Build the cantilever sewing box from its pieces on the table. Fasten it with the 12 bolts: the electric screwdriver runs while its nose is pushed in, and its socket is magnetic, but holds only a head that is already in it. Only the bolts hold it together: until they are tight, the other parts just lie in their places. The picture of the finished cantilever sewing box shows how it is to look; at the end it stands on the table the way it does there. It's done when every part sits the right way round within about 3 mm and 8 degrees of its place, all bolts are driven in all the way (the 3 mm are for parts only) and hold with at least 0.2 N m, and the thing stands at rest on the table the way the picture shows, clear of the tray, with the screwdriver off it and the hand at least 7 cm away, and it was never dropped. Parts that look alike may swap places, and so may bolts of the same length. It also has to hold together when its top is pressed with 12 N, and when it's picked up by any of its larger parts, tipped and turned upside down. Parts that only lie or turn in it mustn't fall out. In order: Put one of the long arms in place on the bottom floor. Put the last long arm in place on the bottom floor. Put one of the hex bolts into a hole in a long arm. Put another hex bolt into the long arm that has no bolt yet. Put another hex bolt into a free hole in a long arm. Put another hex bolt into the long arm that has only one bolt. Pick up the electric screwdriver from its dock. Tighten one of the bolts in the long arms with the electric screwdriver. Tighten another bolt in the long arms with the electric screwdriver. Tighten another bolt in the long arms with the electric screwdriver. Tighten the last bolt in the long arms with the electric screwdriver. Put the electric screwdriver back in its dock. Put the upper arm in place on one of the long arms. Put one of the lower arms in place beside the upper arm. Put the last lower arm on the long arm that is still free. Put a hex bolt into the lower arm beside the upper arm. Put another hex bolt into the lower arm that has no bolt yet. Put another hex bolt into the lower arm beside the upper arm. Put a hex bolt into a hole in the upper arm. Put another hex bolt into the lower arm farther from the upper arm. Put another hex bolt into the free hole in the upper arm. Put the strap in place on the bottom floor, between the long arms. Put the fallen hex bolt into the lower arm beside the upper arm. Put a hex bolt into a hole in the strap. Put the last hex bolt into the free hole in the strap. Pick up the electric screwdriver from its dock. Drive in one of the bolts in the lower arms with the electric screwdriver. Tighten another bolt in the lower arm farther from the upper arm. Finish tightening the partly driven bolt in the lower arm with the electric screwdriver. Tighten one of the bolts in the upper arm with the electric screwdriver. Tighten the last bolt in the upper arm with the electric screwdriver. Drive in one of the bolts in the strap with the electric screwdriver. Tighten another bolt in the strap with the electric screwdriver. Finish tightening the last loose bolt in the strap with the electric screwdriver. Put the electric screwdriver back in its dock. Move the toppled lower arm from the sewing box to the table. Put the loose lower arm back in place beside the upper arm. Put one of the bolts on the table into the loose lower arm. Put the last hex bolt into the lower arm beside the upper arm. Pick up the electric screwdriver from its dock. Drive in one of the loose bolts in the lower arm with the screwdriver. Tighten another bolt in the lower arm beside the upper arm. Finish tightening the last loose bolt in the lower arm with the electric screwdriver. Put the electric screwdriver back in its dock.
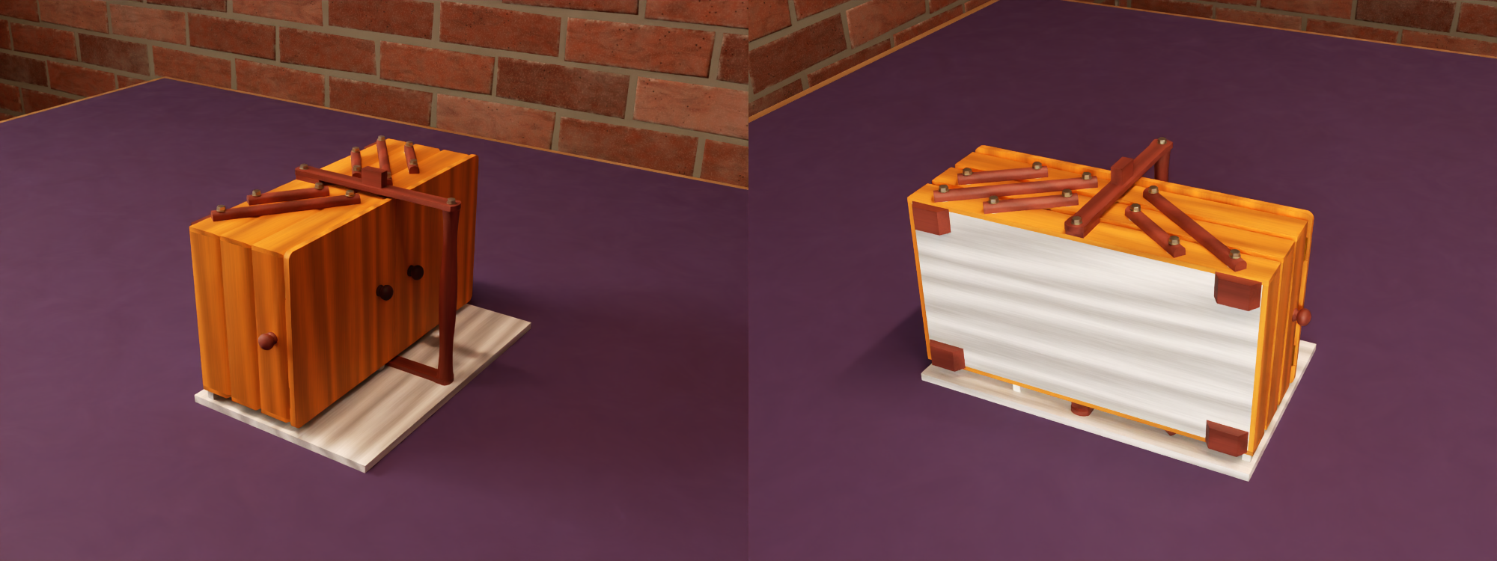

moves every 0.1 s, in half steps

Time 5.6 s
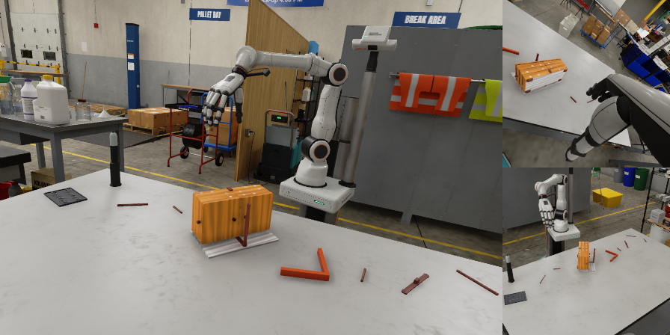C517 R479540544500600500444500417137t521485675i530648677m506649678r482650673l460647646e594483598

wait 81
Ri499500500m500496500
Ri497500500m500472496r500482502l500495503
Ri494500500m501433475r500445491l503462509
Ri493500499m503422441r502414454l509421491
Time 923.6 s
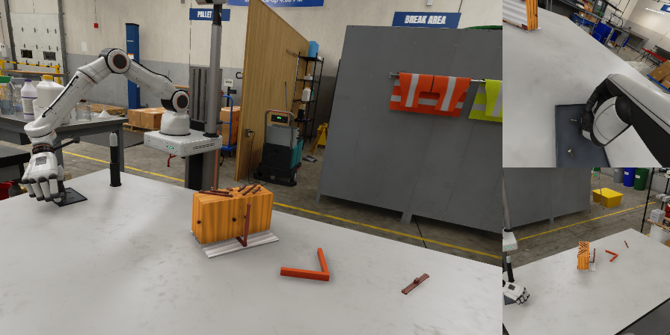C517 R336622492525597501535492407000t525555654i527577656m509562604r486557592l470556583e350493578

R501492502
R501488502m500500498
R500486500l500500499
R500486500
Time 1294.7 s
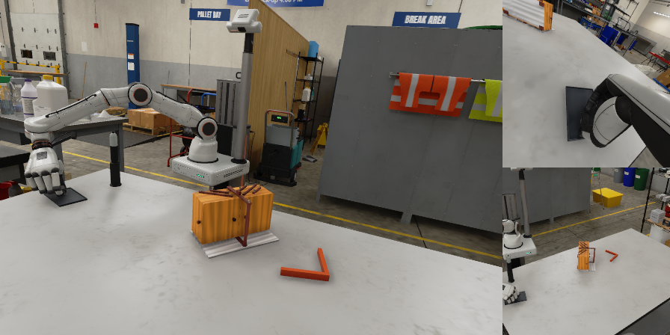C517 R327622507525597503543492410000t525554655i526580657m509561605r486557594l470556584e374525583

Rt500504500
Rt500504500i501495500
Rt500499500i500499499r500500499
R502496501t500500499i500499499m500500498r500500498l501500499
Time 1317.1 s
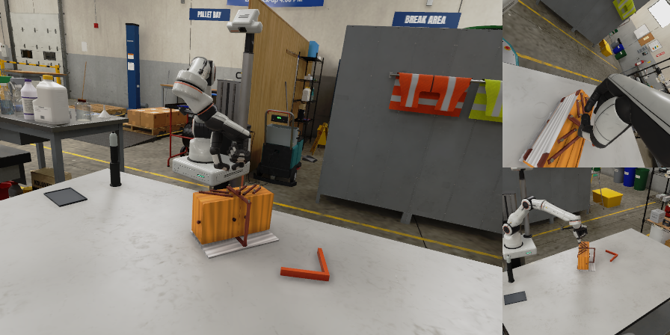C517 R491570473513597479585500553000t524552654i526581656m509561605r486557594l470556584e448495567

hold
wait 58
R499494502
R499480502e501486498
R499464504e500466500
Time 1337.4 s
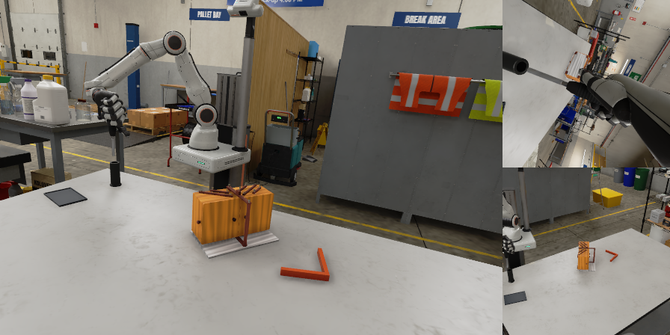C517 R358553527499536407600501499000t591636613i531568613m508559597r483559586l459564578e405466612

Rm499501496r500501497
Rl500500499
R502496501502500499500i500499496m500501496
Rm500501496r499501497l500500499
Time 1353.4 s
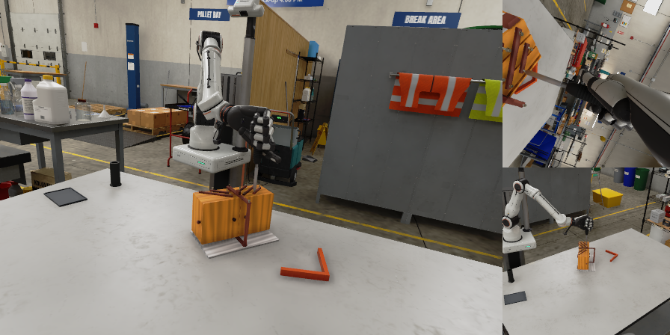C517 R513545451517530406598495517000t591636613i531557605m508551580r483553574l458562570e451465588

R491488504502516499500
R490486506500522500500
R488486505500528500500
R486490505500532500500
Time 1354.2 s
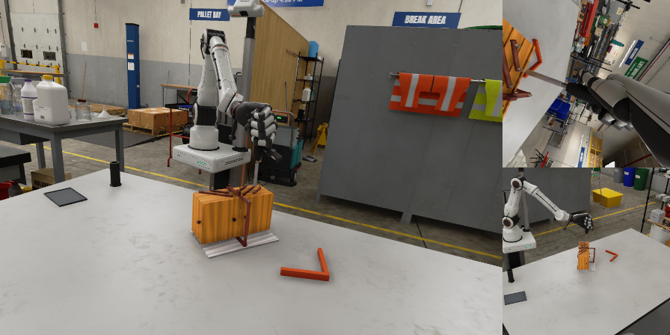C517 R506542452481530407598495479000t591636613i531557605m508551580r483553574l458562570e453462597

R497496505502508501500
hold
R499494502
hold
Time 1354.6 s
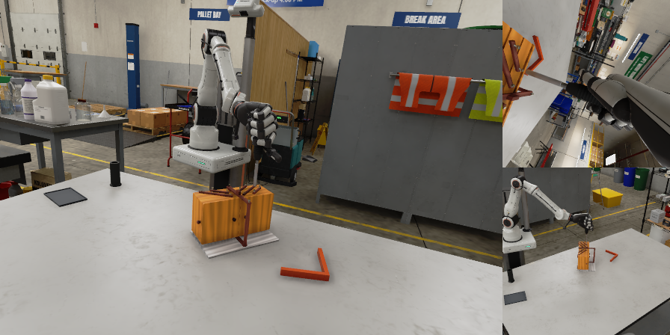C517 R505542452478531407597496476000t591636613i531557605m508551580r483553574l458562570e454462598

hold
R499496502501500498500
hold
hold
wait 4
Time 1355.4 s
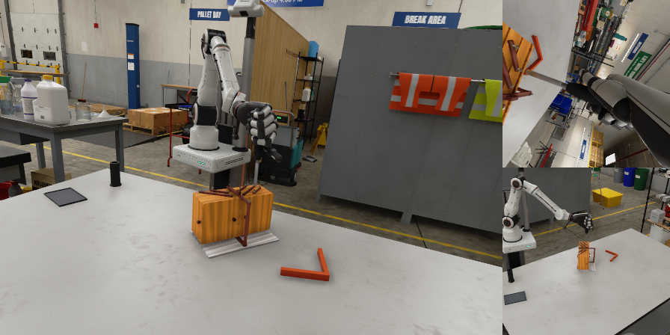C517 R505542452478530407597495476000t591636613i531557605m508551580r483553574l458562570e454462598

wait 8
R499500502
R500504500
R501504498
R501504498
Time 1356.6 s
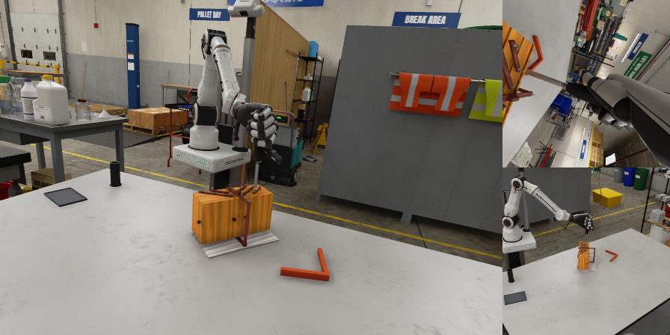C517 R505543451478530407597495476000t591636613i531557605m508551580r483553574l458562570e454462597

R500504500
R500504500
R500502500
hold
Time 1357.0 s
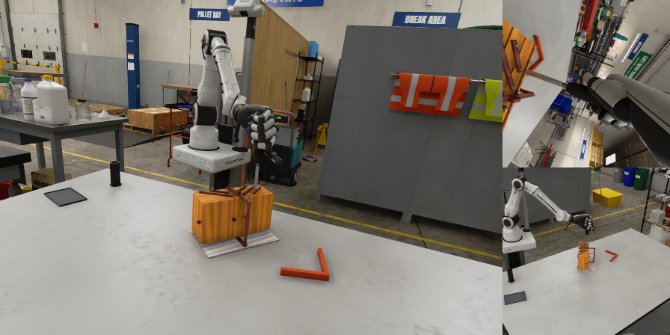C517 R506545451478530407597495476000t591636613i531557605m508551580r483553574l458562570e455463596

hold
R499498504
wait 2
R498498501
R498500501
hold
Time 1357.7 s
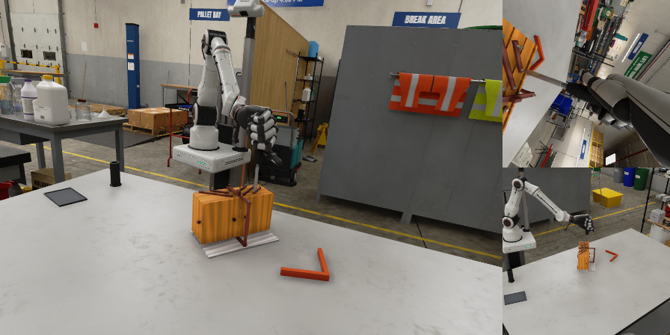C517 R505545451478530407597495476000t591636613i531557605m508551580r483553574l458562570e455463595

hold
hold
hold
hold
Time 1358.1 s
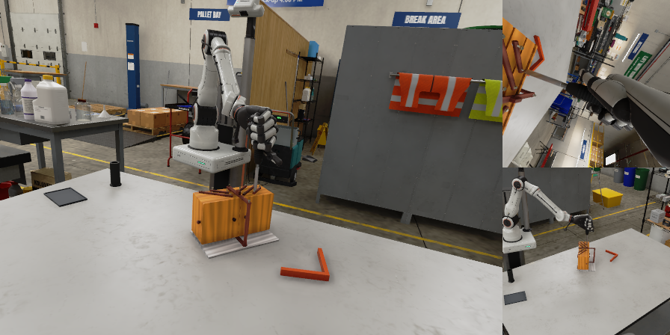C517 R505545451478531407597495476000t591636613i531557605m508551580r483553574l458562570e455463595

hold
hold
R499496504
hold
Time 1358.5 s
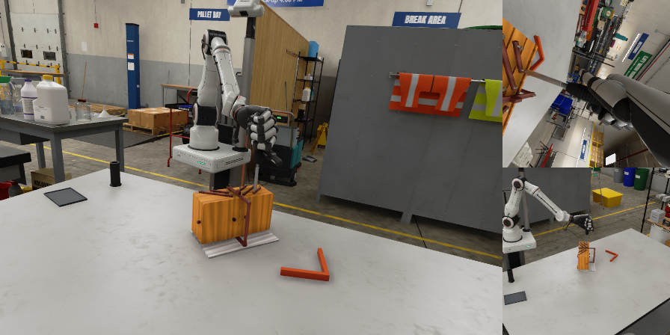C517 R505545451478531407597495476000t591636613i531557605m508551580r483553574l458562570e455463595

R499496504
hold
R499496504
hold
hold
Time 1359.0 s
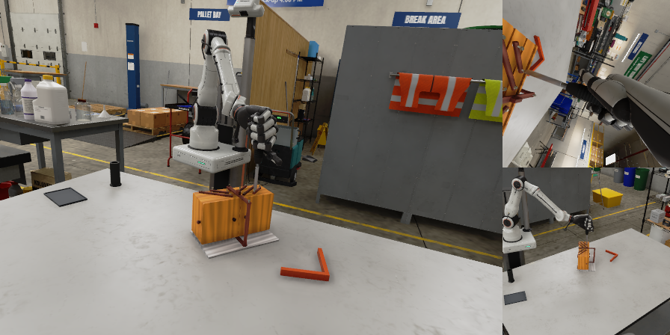C517 R505545451478530407597495476000t591636613i531557605m508551580r483553574l458562570e455463596

hold
hold
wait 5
R497500503
hold
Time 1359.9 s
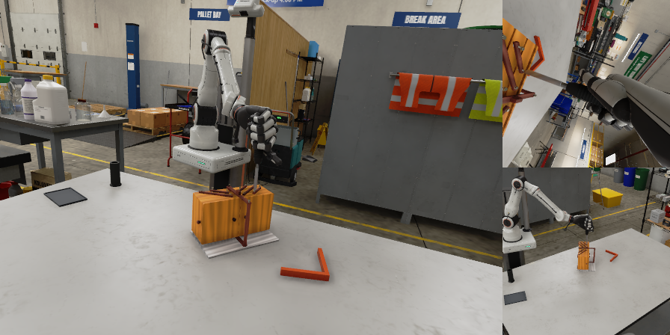C517 R505545451478530407597495476000t591636613i531557605m508551580r483553574l458562570e455463596

R499498502
hold
hold
hold
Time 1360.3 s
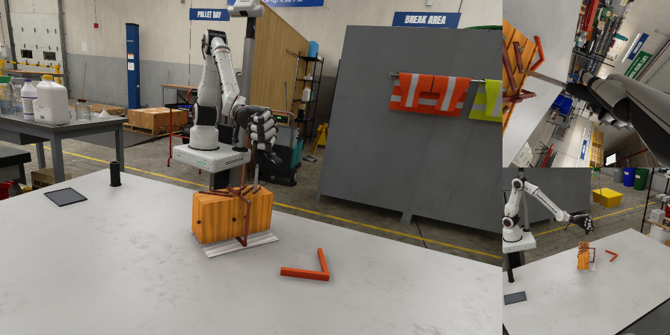C517 R505545451478531407597495476000t591636613i531557605m508551580r483553573l458562570e455463596

hold
hold
hold
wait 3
R500502500
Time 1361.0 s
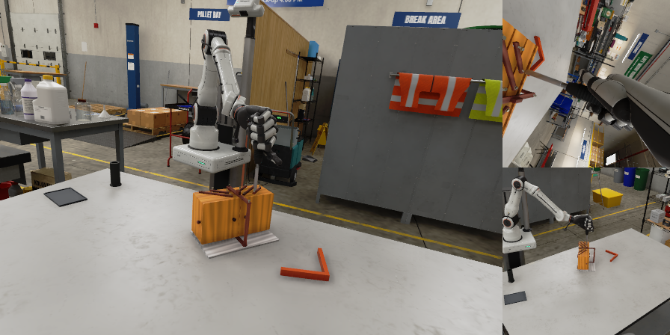C517 R505545451478531407597495476000t591636613i531557605m508551580r483553573l458562570e455463596

R501508498
R500510500
R498510501
Ri500501494
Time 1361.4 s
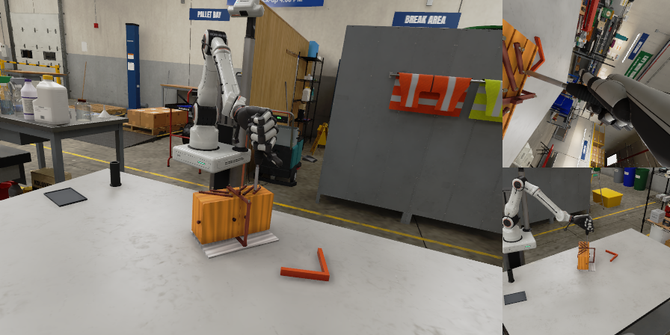C517 R506546451478531408597495476000t591636613i531557605m508551580r483553573l458562570e455463595

hold
hold
hold
hold
hold
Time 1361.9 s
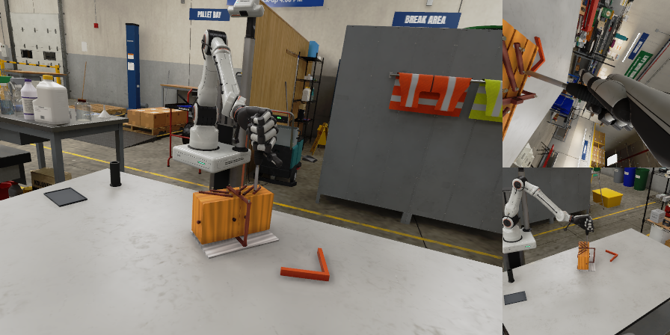C517 R506546451478532408597495476000t591636613i531556605m508551579r483553573l458562570e455463595

R499504502
R499502504
R499500504
R499500504
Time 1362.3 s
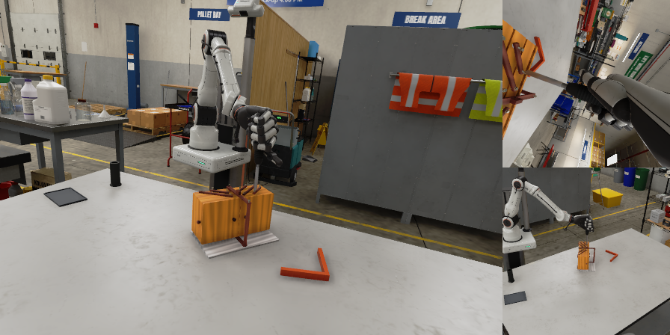C517 R506546451478532408597495476000t591636613i531556605m508551579r483553573l458562570e455463595

R501500504
R499498504
hold
hold
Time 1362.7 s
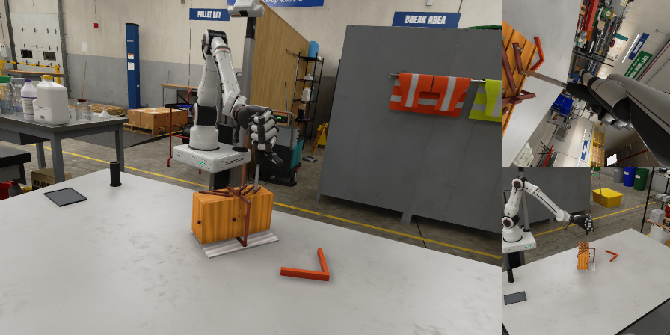C517 R506545451478531408597495476000t591636613i531556605m508551579r483553573l458562570e455463595

hold
hold
hold
R499498502
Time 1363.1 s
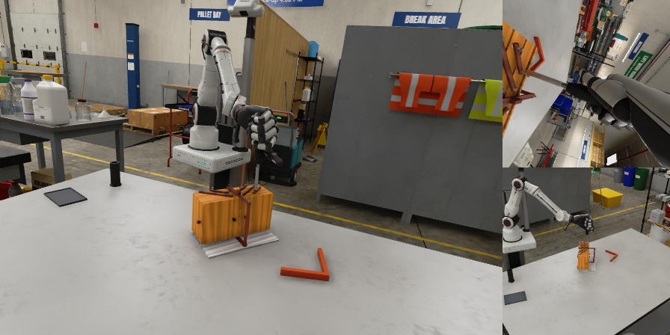C517 R506545451478531408597495475000t591636613i531556605m508551579r483553573l458562570e455463595

R499484502
R499468502
R499468502
hold
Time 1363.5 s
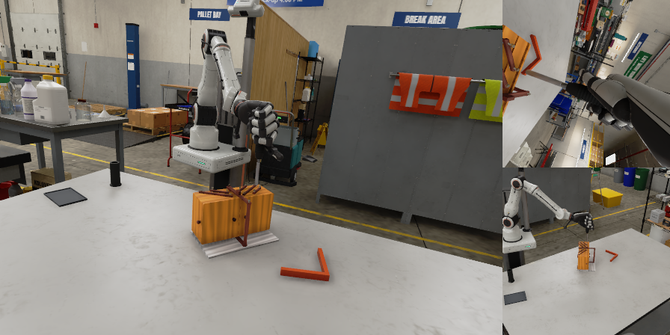C517 R506541451478531407597495475000t591636613i531556605m508551579r483553573l458562570e454462597

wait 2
R499496502
hold
R496500507
R493504511498500499500
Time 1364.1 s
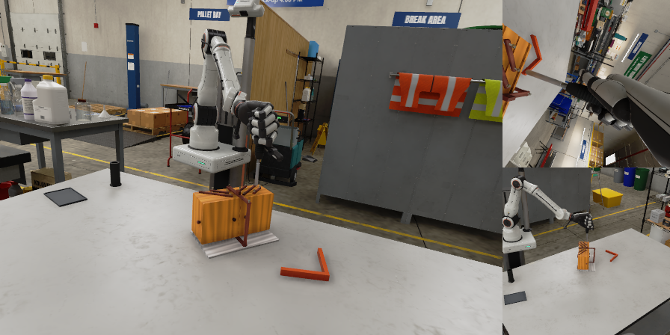C517 R506542452478530407597495476000t591636613i531556605m508551579r483553573l458562570e454462598

hold
R497498503501500498500
hold
hold
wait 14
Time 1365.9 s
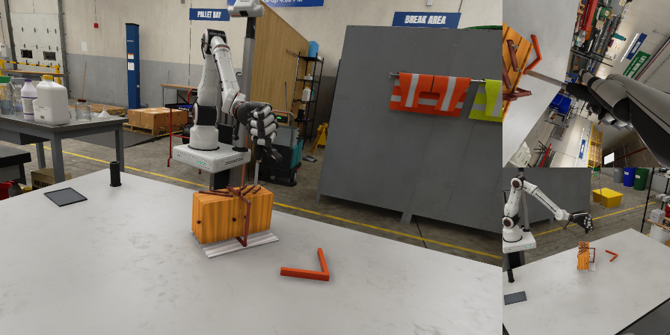C517 R505542452478530407597494476000t591636613i531556605m508551579r483553573l458562570e454462598

R499500502
R498502501
R498504501
R498506501
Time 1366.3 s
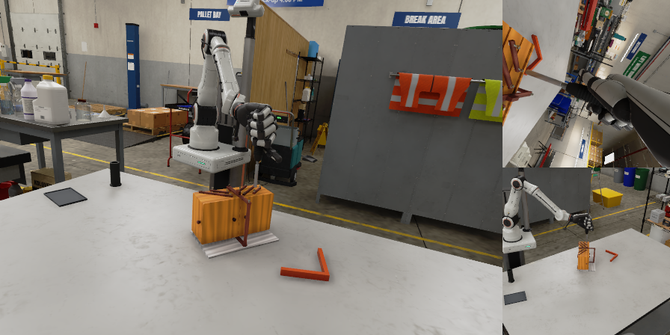C517 R505543452478530407597494476000t591636613i531556605m508551579r483553573l458562570e454462597

R498506501
R498506501
R497504503
hold
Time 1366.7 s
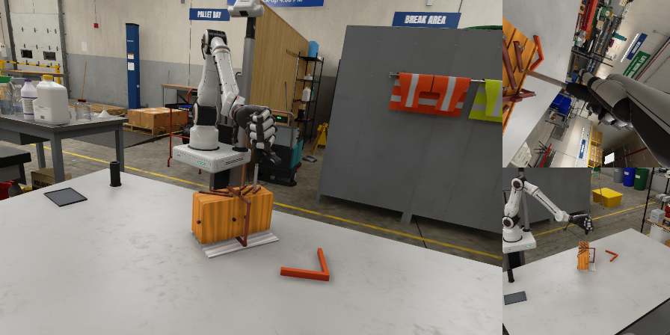C517 R505545452478530407597494476000t591636613i531556605m508551579r483553573l458562570e454462596

hold
R499498502
hold
R499500502
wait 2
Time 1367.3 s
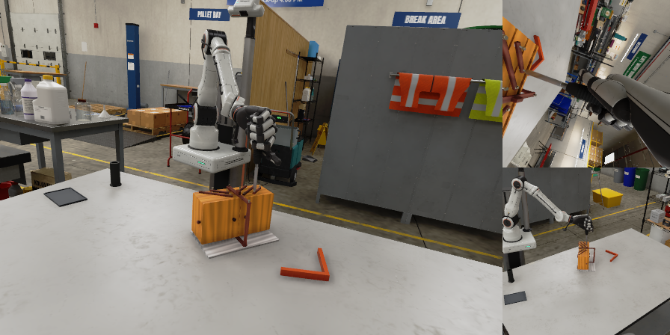C517 R505545452478530407597494476000t591636613i531556605m508551579r483553573l458562570e454463596

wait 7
R499498504
hold
hold
R499498504
R498498506
hold
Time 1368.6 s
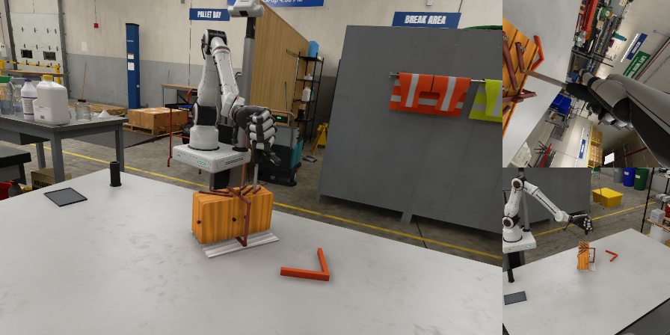C517 R505545452478530407597494476000t591636613i531556605m508551579r483553573l458562570e454462596

hold
hold
hold
hold
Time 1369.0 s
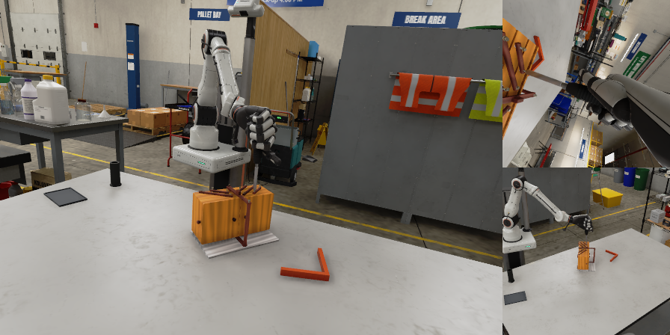C517 R505545452478530407597494476000t591636613i531556605m508551579r483553573l458562570e454462596

hold
hold
hold
hold
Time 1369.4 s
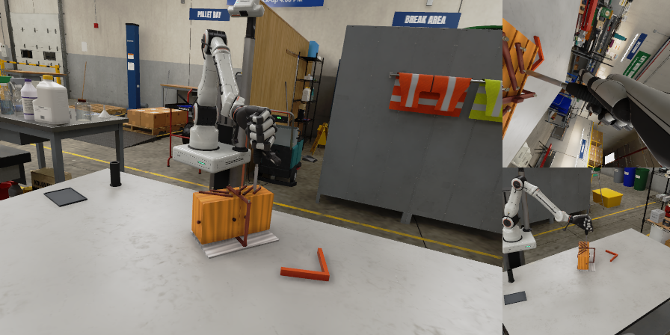C517 R505545452478530407597494476000t591636613i531556605m508551579r483553573l458562570e454462596

hold
hold
R498504499
R499512496
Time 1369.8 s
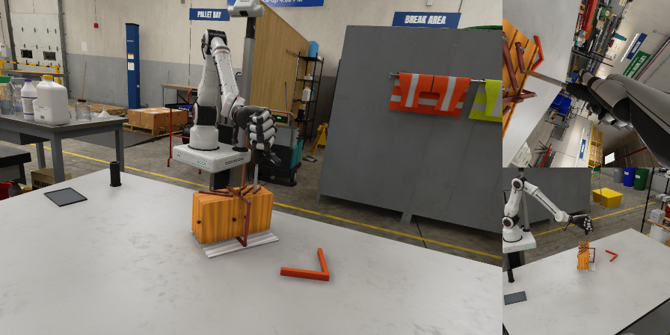C517 R505546452478530407597494476000t591637613i531556605m508551579r483553573l458562570e454462596

R499512498
R496508501
hold
hold
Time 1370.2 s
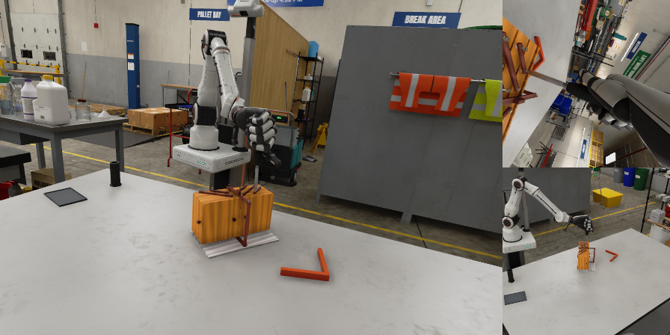C517 R505546451479531407597493476000t591637613i530556604m508552579r483553573l458562570e455463595

hold
hold
hold
hold
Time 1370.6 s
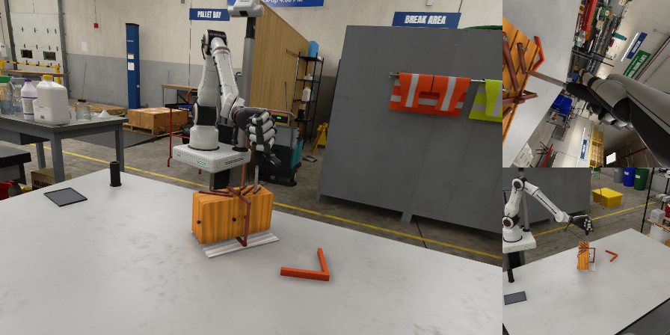C517 R505547451479531407597493476000t591637613i530556604m508552579r483553573l458562570e455463595

R498508501
hold
R498510501
R498510501
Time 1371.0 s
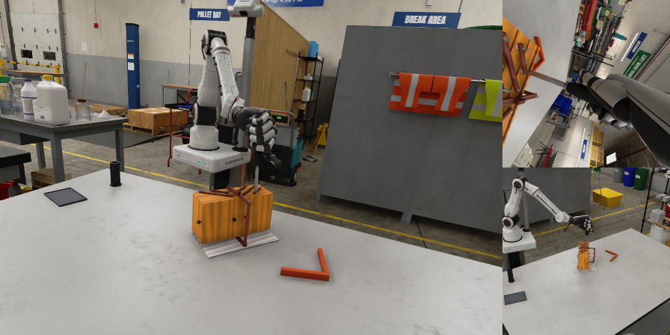C517 R505547451479531407597493475000t591637613i530556604m508552579r483553573l458562570e455463595

R498510501
hold
hold
R497508503
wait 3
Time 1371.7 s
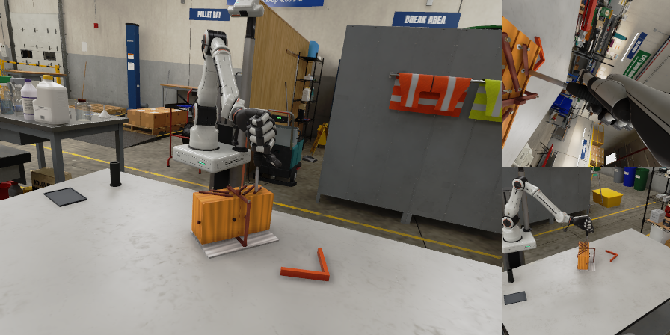C517 R505547451479531407597493476000t591637613i530557604m508552579r483553573l458562570e455463594

hold
hold
R497510503
hold
Rr499502497
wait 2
Rr500502497
R498510501
hold
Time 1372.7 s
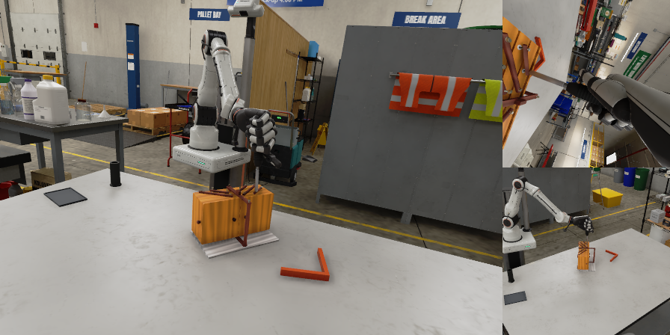C517 R505548451479531407597494476000t591636613i530556604m508552579r483553572l458562570e455463594

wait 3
R495510503
Ri501501494
hold
hold
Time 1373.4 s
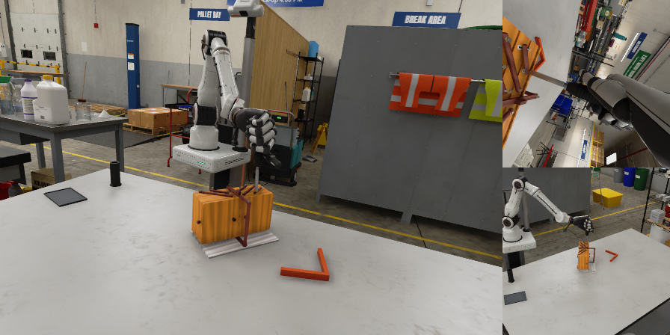C517 R505548451479531407597493476000t591636613i531556604m508552579r483553572l458562570e455463594

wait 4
R497512503
hold
hold
R498512501
hold
hold
R497514503
hold
Ri500501495
hold
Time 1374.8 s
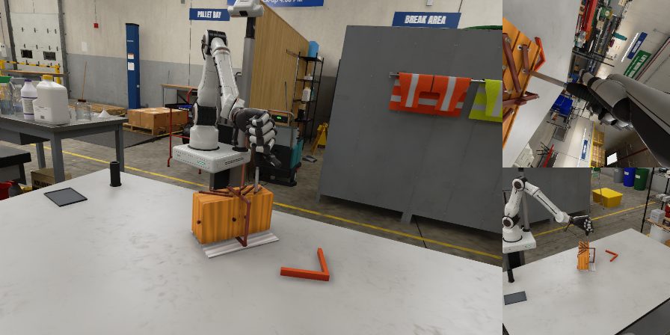C517 R505548451479532408597493476000t591636613i531556603m508552579r483553572l458562570e455463594

hold
hold
R495514503
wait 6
R497512503
hold
hold
hold
hold
hold
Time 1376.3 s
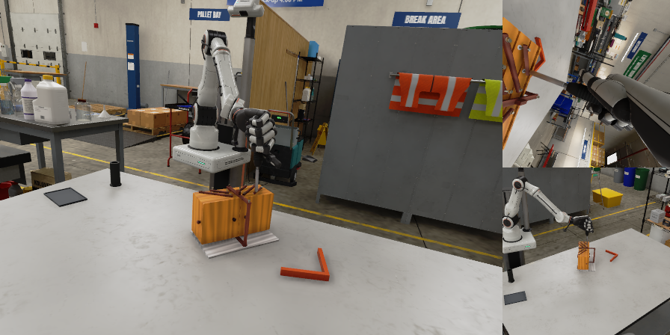C517 R505548451479532408597493476000t591636613i531556603m508552579r483553572l458562570e455463594

hold
hold
hold
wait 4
R497510503
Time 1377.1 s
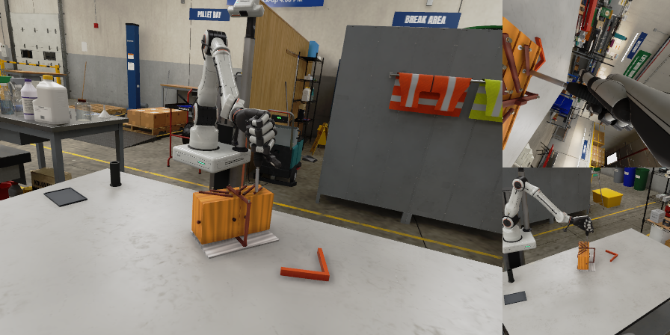C517 R505548451479532407597493476000t591636613i531556603m508552579r483553572l458562570e455463594

R497500505
R496490507
R497492505
R497496503
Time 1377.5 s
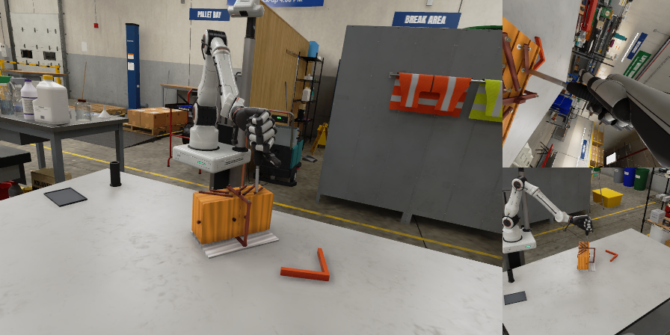C517 R505547452479531407597494476000t591636613i531556603m508552579r483553572l458562570e454463595

Ri500500495
hold
hold
R499494502i500500495
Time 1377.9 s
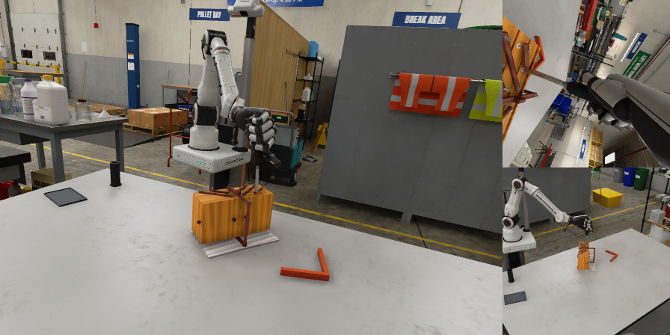C517 R505546452478530407597494476000t591636613i531555602m508552579r483553572l458562570e454463595

R499480502
R499466502
R499472502i501500495
R499488502502500501500
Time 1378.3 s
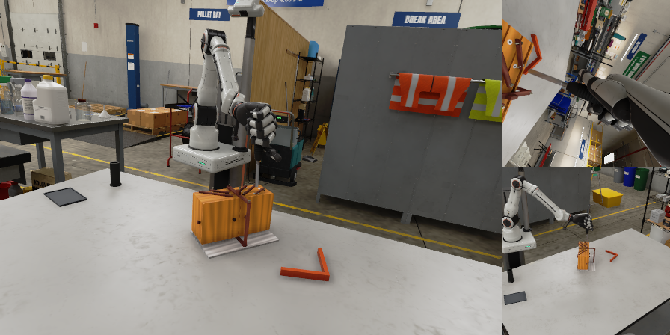C517 R505542452478530407597494476000t591636613i531555600m508552579r483553572l458562570e454462598

hold
Ri500500495
hold
R499498504
R501502504i500500495
